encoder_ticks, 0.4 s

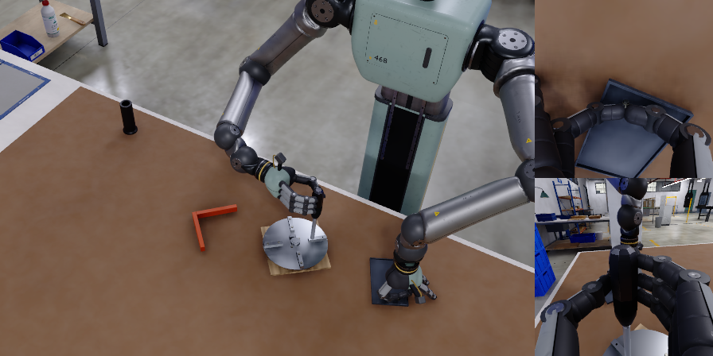R joints 3 37 -15 100 -62 31 105, 436 -76 195, 11 99 -3, 99 -11 4, 23, tips 0 -20 144, 23 21 147, 0 20 146, -23 19 147. L joints 79 34 -116 92 -60 -10 -78, 481 207 4, -3 3 -100, 69 -72 -4, 0, tips 0 9 128, 23 -91 138, 0 -6 130, -23 -91 138. Torso joints 783. Base. Camera 1499 333 1477, -61 -32 -73, -48 88 2
2080,2470,1882,3183,1346,2398,3248,23,0,-20,144,23,21,147,0,20,146,-23,19,147,2947,2429,727,3091,1364,1939,1158,0,0,9,128,23,-91,138,0,-6,130,-23,-91,138,783,0,0,2048

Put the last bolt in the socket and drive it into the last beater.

2079,2471,1879,3180,1345,2395,3246,8,0,5,133,23,4,141,0,5,141,-23,4,141,2959,2440,734,3113,1353,1939,1168,0,0,7,127,23,-92,138,0,-3,128,-23,-84,142,782,0,0,2048
